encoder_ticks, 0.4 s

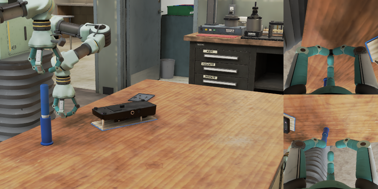R joints 104 62 -85 114 -123 129 -38, 421 -327 284, 0 0 -100, -71 -70 0, 28, tips 0 -22 133, 19 11 132, -19 11 132. L joints 84 2 -110 110 -129 88 129, 345 -57 32, 0 0 -100, 71 70 0, 11, tips 0 15 131, 11 -6 130, -11 -7 130. Torso joints 341. Base. Camera 1161 -1546 576, -29 92 -26, 95 30 0
3230,2751,1077,3341,645,3511,1620,28,0,-22,133,19,11,132,-19,11,132,3000,2076,800,3294,580,3045,3519,11,0,15,131,11,-6,130,-11,-7,130,341,0,0,2048

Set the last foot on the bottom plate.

3230,2751,1076,3341,644,3511,1620,28,0,-22,133,19,11,132,-20,11,133,3039,2081,832,3318,614,3072,3512,0,0,10,128,4,-3,126,-4,-3,125,341,0,0,2048
